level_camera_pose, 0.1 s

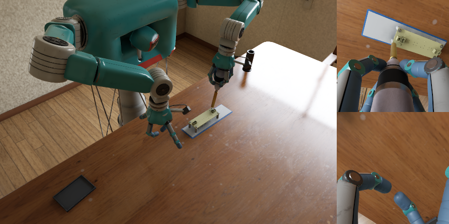R -26 697 657, 0 100 1, -72 1 -70, 10, tips 0 -12 111, 95 0 110, 0 12 111, -94 0 110. L 202 654 894, -10 99 -8, 29 -5 -96, 26, tips 0 21 121, 20 0 122, 0 -19 122, -19 0 122. Base. Camera 816, 0 67 74, 100 -1 0
R493674414500600501428501430010t500500500i500500500m500500500r500500500 L550664474490599492529495404026t500500500i500500500m500500500r500500500 B500500500

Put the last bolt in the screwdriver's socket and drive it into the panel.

R493674414500600501429501430010i502500498r498500498 L548663472497600499529500404011t500475484i458506460m502535471r541508464
